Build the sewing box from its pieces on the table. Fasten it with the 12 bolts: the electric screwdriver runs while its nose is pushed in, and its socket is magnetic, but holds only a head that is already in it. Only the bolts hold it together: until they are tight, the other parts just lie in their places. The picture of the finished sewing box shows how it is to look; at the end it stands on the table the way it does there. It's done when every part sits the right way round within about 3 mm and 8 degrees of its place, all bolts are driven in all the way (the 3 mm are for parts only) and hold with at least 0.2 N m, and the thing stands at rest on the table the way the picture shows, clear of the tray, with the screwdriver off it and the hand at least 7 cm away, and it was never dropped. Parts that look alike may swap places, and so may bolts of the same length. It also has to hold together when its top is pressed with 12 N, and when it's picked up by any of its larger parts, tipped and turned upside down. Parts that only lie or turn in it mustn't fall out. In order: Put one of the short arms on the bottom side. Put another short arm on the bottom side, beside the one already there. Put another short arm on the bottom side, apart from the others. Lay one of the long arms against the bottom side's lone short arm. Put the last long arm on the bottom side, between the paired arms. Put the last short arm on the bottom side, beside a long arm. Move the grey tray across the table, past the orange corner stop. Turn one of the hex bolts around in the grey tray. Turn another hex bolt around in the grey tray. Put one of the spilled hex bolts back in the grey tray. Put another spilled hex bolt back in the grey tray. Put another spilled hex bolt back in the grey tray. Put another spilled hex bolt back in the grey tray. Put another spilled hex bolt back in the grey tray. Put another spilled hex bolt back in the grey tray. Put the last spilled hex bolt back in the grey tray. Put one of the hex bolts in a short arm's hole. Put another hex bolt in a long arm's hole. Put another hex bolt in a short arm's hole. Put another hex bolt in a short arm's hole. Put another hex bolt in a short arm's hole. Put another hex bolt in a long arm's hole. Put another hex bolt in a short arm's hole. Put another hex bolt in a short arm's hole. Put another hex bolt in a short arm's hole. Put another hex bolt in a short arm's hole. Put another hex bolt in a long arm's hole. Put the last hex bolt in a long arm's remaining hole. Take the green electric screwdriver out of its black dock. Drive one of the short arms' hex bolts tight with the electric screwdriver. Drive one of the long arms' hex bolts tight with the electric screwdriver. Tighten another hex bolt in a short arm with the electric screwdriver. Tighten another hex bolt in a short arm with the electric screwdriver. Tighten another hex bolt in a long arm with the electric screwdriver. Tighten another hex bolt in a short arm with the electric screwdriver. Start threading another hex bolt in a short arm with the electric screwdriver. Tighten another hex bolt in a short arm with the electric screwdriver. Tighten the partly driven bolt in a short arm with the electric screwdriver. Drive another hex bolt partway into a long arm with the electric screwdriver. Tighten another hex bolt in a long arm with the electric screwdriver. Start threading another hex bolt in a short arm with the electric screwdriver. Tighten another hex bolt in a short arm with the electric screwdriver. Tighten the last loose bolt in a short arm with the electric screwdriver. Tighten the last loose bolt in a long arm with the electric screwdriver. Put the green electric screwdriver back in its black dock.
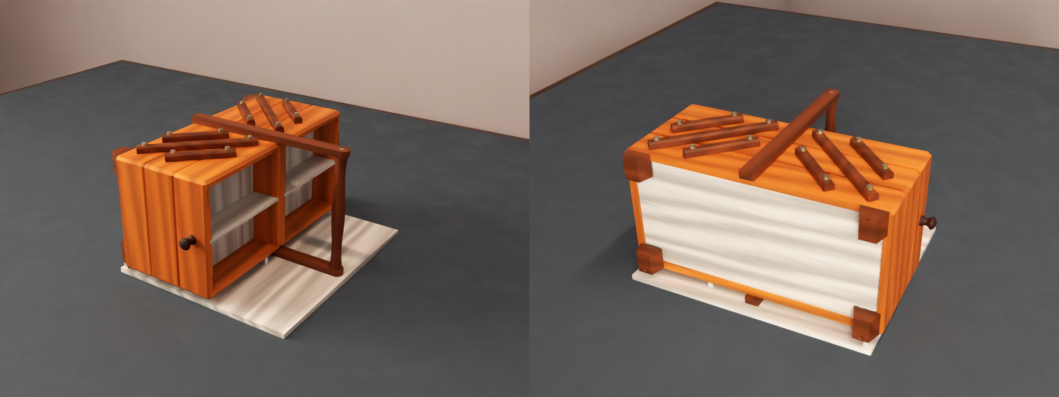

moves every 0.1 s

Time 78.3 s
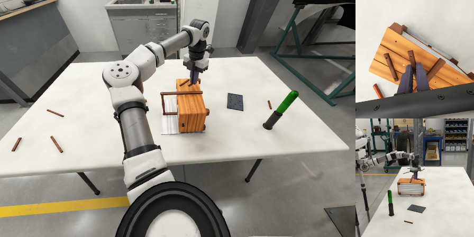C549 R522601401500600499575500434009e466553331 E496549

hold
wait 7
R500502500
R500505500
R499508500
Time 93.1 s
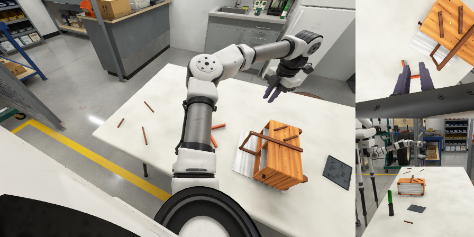C549 R603601369500600500532500405019e519551335 E526549

B519543500
B519540500
B517538500
B515534500
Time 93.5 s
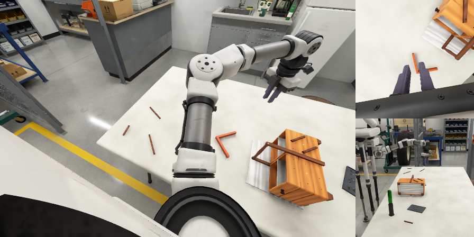C549 R603601369500600499532500405019e519551335 E526549

B513531500
B512526500
B510521500
B507515500
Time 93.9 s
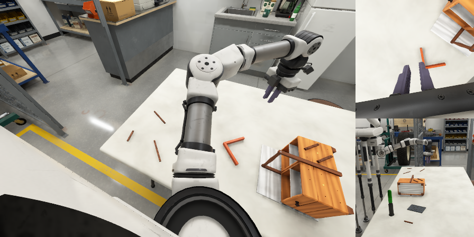C549 R603601369500600499532499405019e519551335 E526549

B504510500
hold
hold
hold
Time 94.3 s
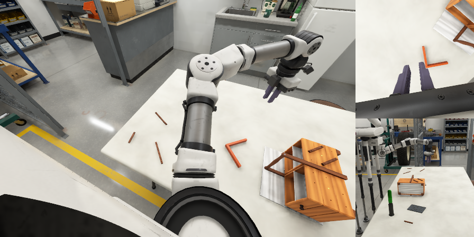C549 R603601369500600500532500405019e519551335 E526549

hold
hold
hold
hold
hold
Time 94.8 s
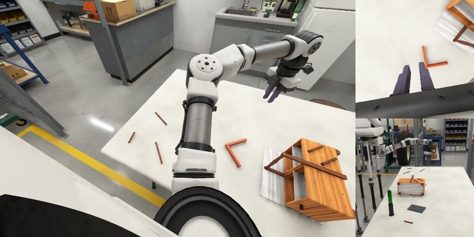C549 R603601369500600500532500405019e519551335 E526549

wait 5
E493500
E472500
E445500
E425500
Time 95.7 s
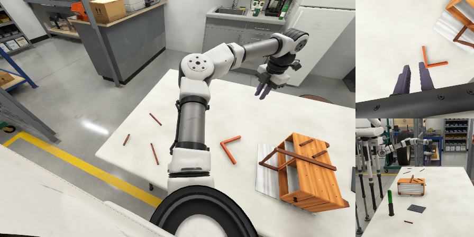C549 R591601377500600500540500408019e510551336 E521549

E426500
E448500
hold
hold
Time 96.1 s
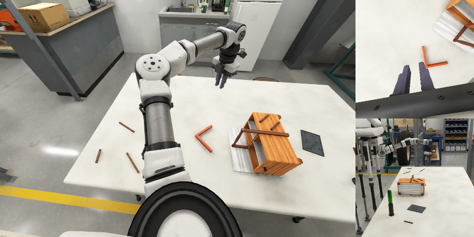C549 R552601394500600500562500421019e484551335 E506549

hold
hold
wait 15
R499498499
R497495499
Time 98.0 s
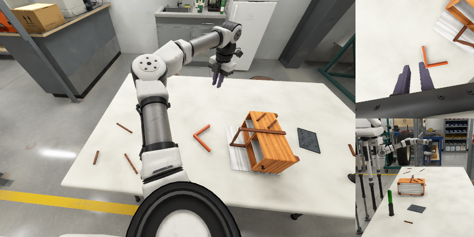C549 R550601395500600500562500422019e483551335 E505549

R491492496
R485492493500499500500
R476493489500498500500
R469494487500496500500
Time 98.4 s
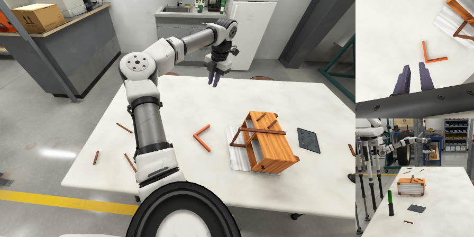C549 R544598392500600500563500423019e477548333 E505549

R461495483500494500500
R455496480500492500500
R451499479499490500500
R449501479499489500500
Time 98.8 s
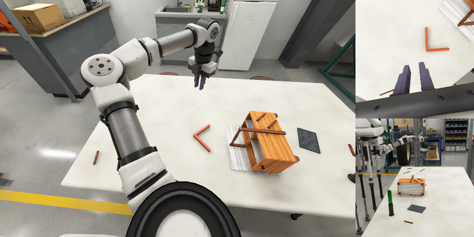C549 R524596383500600500573500431019e460546324 E505549

R449504478499489500500
R449505477499489500500
R450507476499489500500
R451508476500489500500
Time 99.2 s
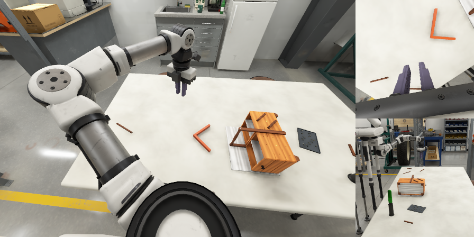C549 R505598375500600500582500442019e443545310 E505549

R452510476500489500500
R452511477499489500500
R451512477499489500500
R451512477500489500500
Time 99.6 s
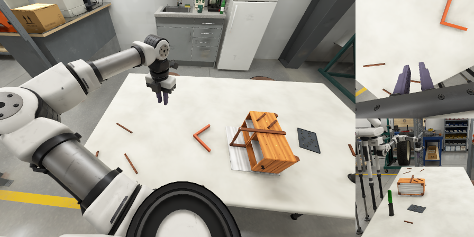C549 R483603364501600500591499458019e430547294 E505549

R450514478500489501500
R450516479500489501500
R451517479499489500500
R452518479499489500500
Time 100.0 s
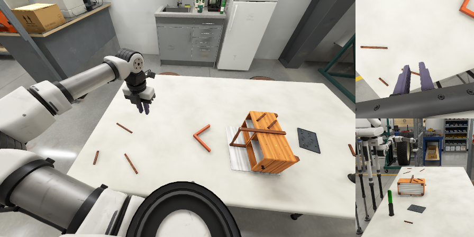C549 R465609356501600500596500471019e421550277 E505549

R454519478500489500500
R455521478500490500500
R455524479500490500500
R456526480500489500500
